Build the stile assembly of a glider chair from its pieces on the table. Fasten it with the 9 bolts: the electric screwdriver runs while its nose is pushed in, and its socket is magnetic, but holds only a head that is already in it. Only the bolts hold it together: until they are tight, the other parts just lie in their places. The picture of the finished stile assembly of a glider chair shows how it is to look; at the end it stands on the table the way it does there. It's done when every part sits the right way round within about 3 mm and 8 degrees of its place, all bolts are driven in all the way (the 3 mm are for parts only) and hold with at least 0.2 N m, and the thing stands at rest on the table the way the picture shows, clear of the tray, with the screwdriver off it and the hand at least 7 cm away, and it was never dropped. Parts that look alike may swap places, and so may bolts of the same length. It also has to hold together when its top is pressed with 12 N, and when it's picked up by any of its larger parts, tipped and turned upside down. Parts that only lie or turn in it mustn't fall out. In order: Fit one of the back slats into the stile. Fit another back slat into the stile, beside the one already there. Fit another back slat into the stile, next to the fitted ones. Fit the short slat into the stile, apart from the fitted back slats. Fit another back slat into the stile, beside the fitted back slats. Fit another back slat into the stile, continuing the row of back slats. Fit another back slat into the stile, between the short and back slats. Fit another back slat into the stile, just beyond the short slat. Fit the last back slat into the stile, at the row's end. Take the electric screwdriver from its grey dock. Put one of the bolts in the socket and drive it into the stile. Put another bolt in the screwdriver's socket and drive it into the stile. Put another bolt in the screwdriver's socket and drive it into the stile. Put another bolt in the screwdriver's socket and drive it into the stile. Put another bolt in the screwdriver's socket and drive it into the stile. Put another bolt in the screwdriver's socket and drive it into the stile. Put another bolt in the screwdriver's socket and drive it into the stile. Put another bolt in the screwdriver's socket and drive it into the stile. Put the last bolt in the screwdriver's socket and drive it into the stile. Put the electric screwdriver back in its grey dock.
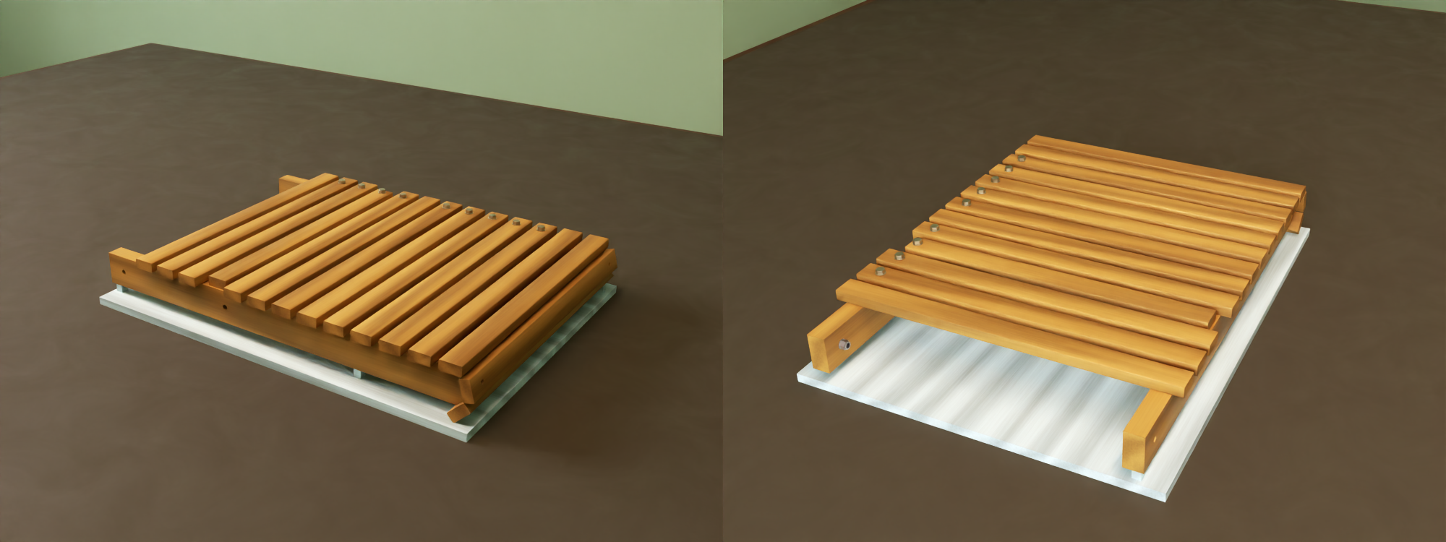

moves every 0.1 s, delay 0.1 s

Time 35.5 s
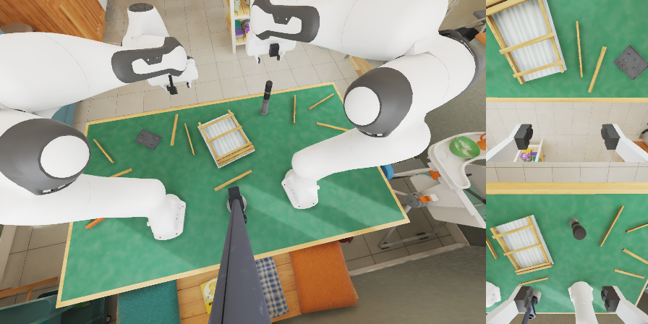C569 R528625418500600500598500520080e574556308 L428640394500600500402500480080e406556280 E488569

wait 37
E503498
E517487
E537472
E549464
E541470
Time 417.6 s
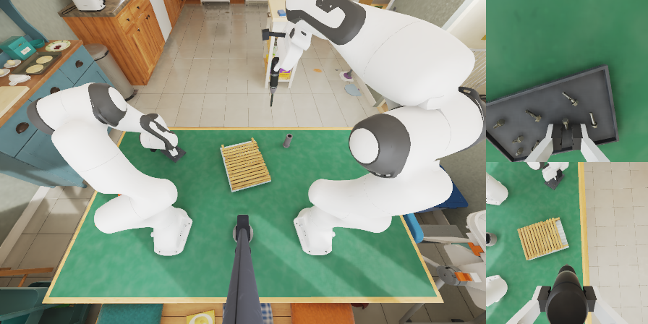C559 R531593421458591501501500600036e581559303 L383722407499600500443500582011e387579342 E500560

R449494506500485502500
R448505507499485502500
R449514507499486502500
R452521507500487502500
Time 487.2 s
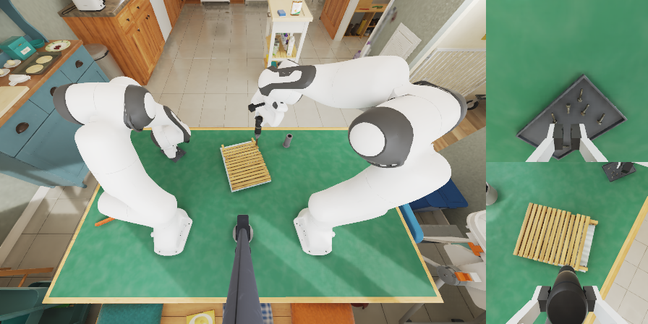C559 R520654402459588477450500587036e582561311 L393716403500600501515501401008e412574340 E500560

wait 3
L500503499
R501500501 L500506499
R501502501 L499510499499500500500
R502503501 L499511500
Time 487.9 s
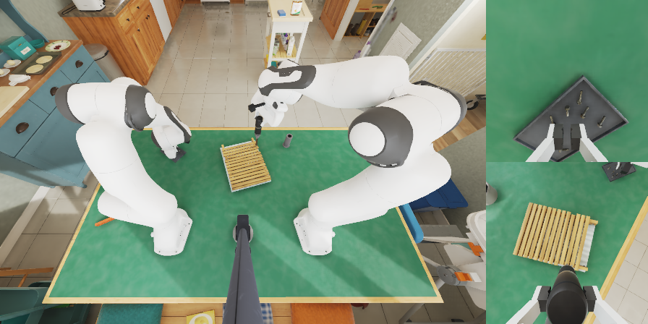C559 R521654402459588477450500587036e582561312 L393718403500600500515500401008e412574341 E500560

R501504500 L500511500
R501503500 L501508501
R501503500 L500505500
R501502500 L500502500
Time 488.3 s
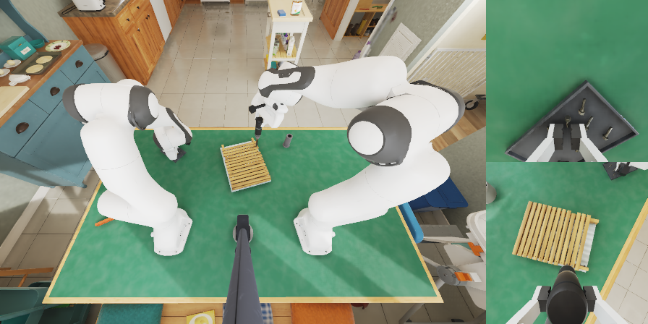C559 R521656402459588477450500587036e582561312 L392722403500600500515500401008e412577344 E500560

R501502500 L500501500
R500501500 L500502500
R500501500
R500501500
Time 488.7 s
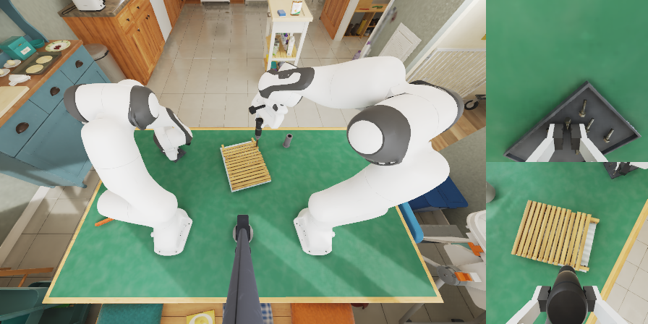C559 R521657402459588477450500587036e582561313 L392722403500600500515500401008e412578345 E500560

L500502500
hold
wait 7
R500500500 L500501500
hold
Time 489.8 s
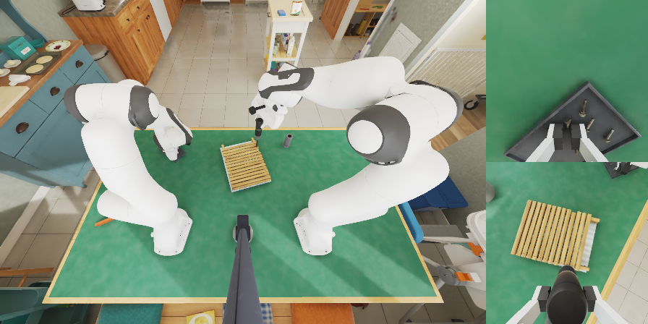C559 R521658402459588477450500587036e582561313 L392722403500600500515500401008e412578345 E500560

R500500500 L500500500
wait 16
L500499500
hold
hold
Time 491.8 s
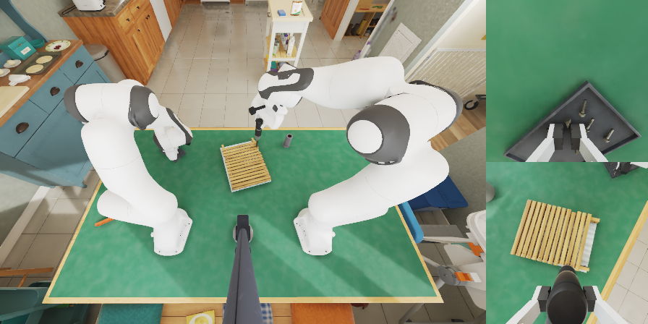C559 R521658402459588477450500587036e582561313 L392722403500600500515500401008e412578345 E500560

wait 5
L500500500500500500492
R500499500
R500500500
R499500500
R499500500
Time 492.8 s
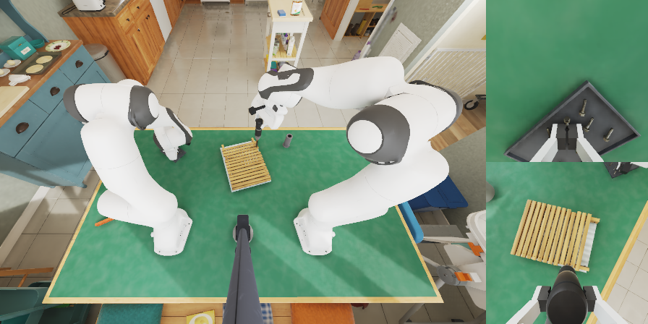C559 R521658402459588477450500587036e582561313 L392722403500600500515500401002e412577345 E500560

hold
R501500501
hold
R502500501
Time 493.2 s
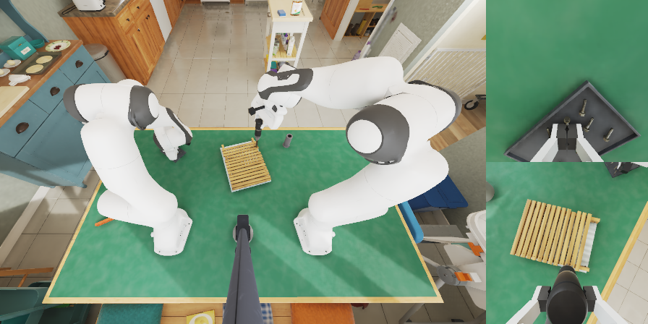C559 R521659402459588477450500587036e582561314 L392722403500600500515500401002e412577345 E500560

L500498500
L500495500
R499500499 L500492500
L500491500
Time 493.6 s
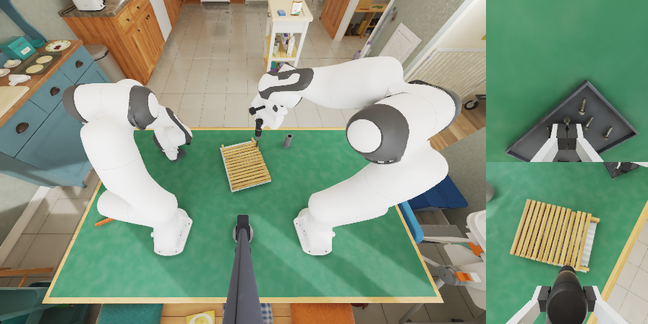C559 R521659402459588477450500587036e582561314 L392721403500600500515500401002e412577344 E500560

R499500499 L500493500
hold
hold
R501500500
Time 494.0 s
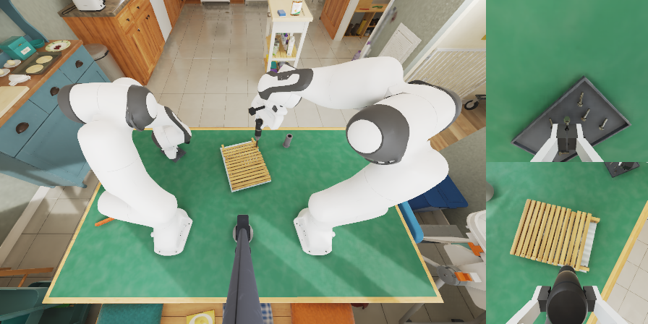C559 R521659402459588477450500587036e582561314 L392718403500600500515500401002e412575342 E500560

R502500499
hold
R500500499
R499500500
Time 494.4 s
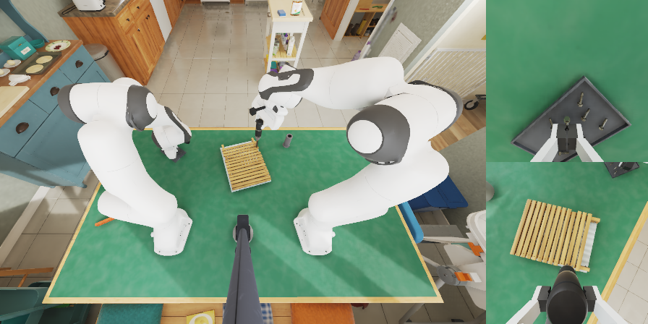C559 R521659402459588477450499587036e582561313 L392719403500600500515500401002e412575342 E500560

hold
R499500499
R500500499
R501500499
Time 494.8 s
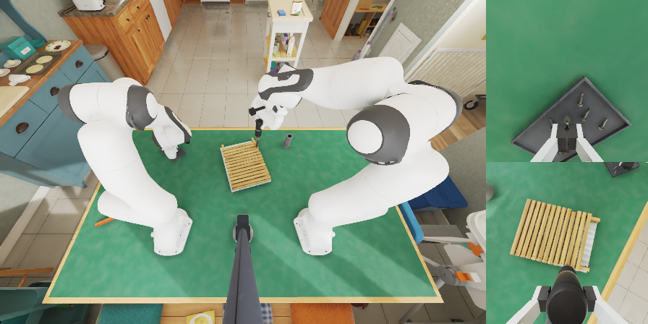C559 R521659402459588477450499587036e582561313 L392719403500600500515500401002e412575342 E500560

hold
R501500500
hold
R500500499
R499500499
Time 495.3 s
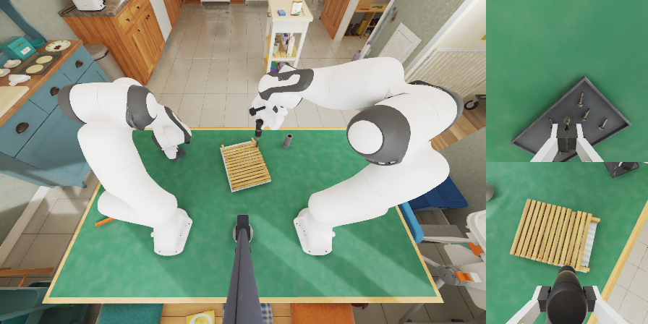C559 R521659402459588477450499587036e582561313 L392719403500600500515500401002e412575342 E500560

hold
R499500500
R500500501
hold
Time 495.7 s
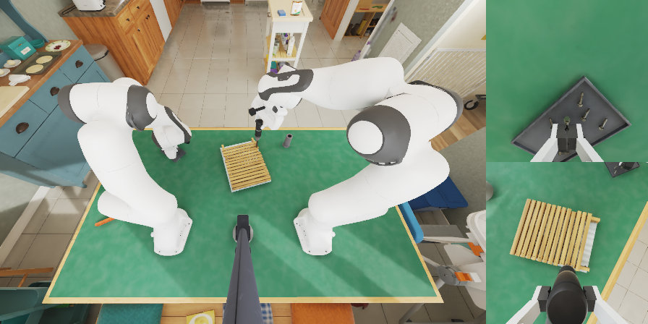C559 R521659402459589477450499587036e582561313 L392719403500600500515500401002e412575342 E500560

R500500501
R500500501
hold
hold
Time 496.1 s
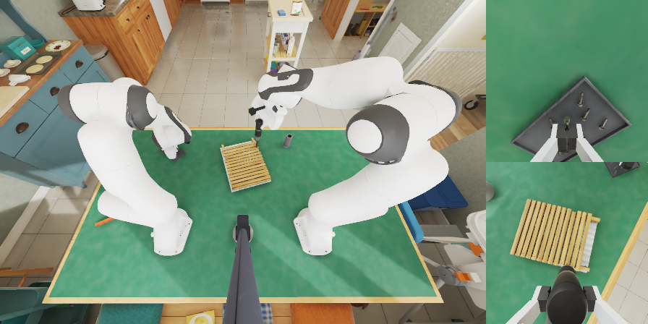C559 R521659402459588477450500587036e582561314 L392719403500600500515500401002e412575342 E500560

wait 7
R500503500
R500504500
R500504500
R500504500
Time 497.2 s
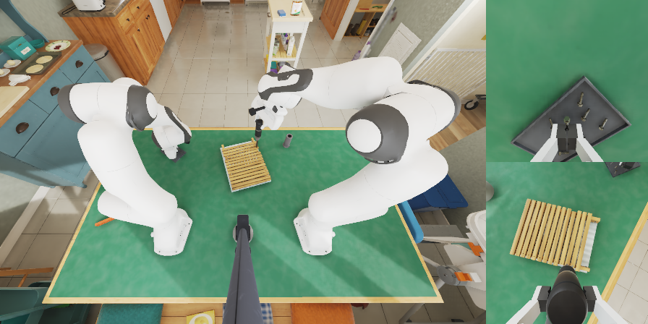C559 R521660402459588477450500587036e582562314 L392719403500600500515500401002e412575342 E500560

R500505500
R500505500
R500505499
R500505499
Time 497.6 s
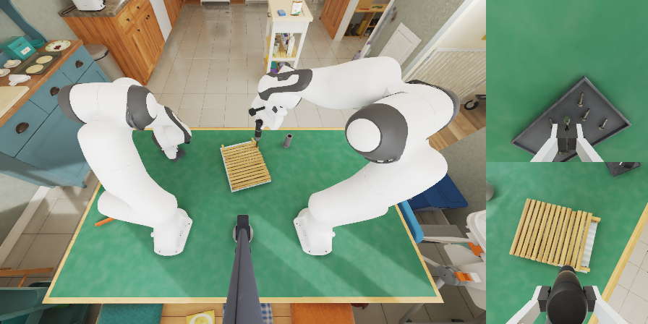C559 R521660402459588477450500587036e582562314 L392719403500600500515500401002e412575342 E500560

hold
R500506500
hold
hold
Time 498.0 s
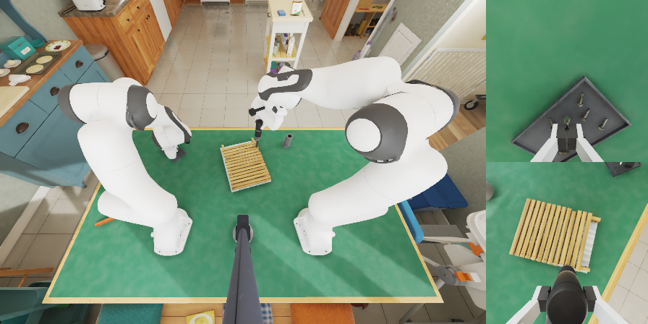C559 R521660402459588476450500587036e582562315 L392719403500600500515500401002e412575342 E500560

hold
hold
hold
L502499501500500499500
